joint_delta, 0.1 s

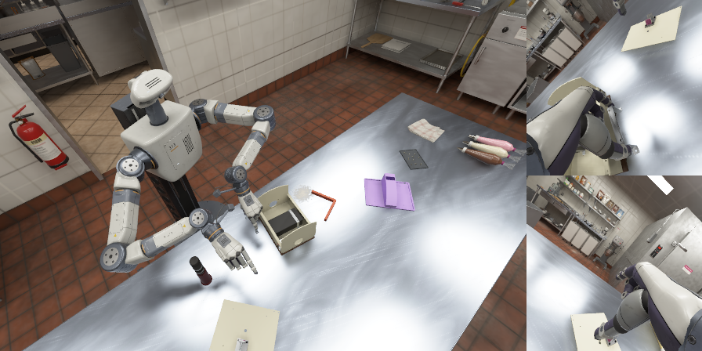R joints 58 54 -54 113 12 -74 67, 657 -298 226, 55 -15 -82, 79 -21 57, 66, tips 15 -8 124, 15 102 125, 6 43 74, -10 40 66, -22 39 60. L joints 93 14 -100 101 56 -65 71, 529 -85 112, 0 1 -100, -89 45 0, 50, tips 15 -2 125, 15 -90 126, 6 -45 63, -10 -43 56, -22 -42 51. Torso joints 606. Base. Camera 926 -538 1075, -37 55 -75, 86 50 -7

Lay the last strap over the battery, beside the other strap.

R501500500500500500499501t500500500i500500500m500500499r500500500l500500500 L523524520476550512423485t500489500i500510500m500500501r500500500l500500500
